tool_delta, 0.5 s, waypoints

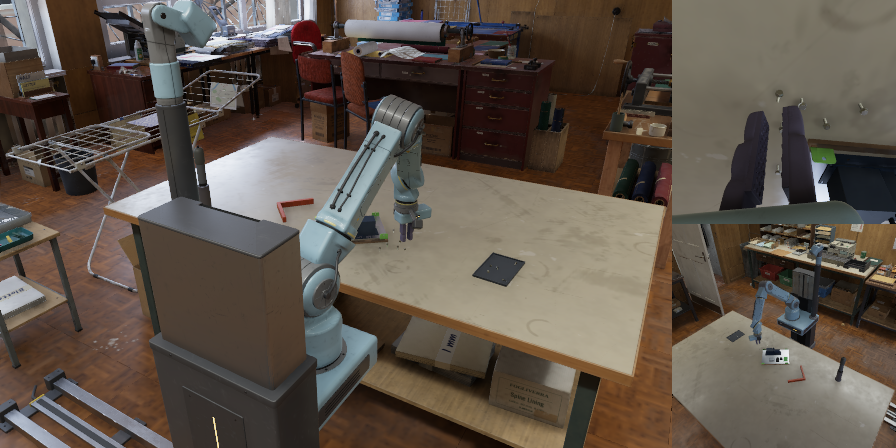R 187 735 1400, -1 100 1, -90 0 -44, 12. Base. Camera 1543, -1 44 90, 100 2 0

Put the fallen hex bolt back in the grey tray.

R500501534500501502500
